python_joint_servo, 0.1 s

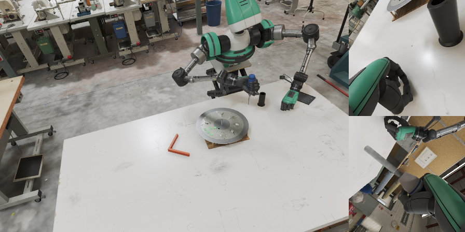R joints 57 60 -35 116 85 -27 -103, 631 -145 245, 98 17 -8, -18 97 -13, 0, tips 35 64 103, 20 37 69, 5 36 69, -9 32 64, -22 30 62. L joints 119 42 -126 95 114 -27 -23, 573 101 -5, 0 0 -100, -51 86 0, 0, tips 17 -39 105, 19 -52 107, 7 -43 68, -10 -41 60, -21 -40 55. Torso joints 149. Base. Camera 1562 -770 1064, -75 12 -66, 26 96 -13
right.servo_j([0.988, 1.054, -0.614, 2.022, 1.479, -0.471, -1.804])
right.gripper.move(0.000)
right.move_thumb(0.035, 0.064, 0.103)
right.move_index(0.020, 0.037, 0.069)
right.move_middle(0.005, 0.036, 0.069)
right.move_ring(-0.009, 0.032, 0.064)
right.move_little(-0.022, 0.030, 0.062)
left.servo_j([2.076, 0.726, -2.204, 1.662, 1.998, -0.471, -0.398])
left.gripper.move(0.000)
left.move_thumb(0.017, -0.039, 0.105)
left.move_index(0.019, -0.052, 0.107)
left.move_middle(0.007, -0.043, 0.068)
left.move_ring(-0.010, -0.041, 0.060)
left.move_little(-0.021, -0.040, 0.055)
torso.move(0.149)
base.move(0.000, 0.000, 0.000)

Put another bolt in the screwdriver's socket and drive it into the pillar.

right.servo_j([0.993, 1.053, -0.615, 2.022, 1.477, -0.480, -1.795])
right.move_thumb(0.034, 0.066, 0.102)
right.move_index(0.020, 0.043, 0.055)
right.move_middle(0.006, 0.043, 0.057)
right.move_ring(-0.011, 0.042, 0.055)
right.move_little(-0.021, 0.039, 0.049)
left.servo_j([2.075, 0.726, -2.206, 1.662, 1.997, -0.471, -0.399])
left.move_thumb(0.018, -0.040, 0.104)
left.move_index(0.019, -0.050, 0.106)
left.move_middle(0.007, -0.044, 0.067)
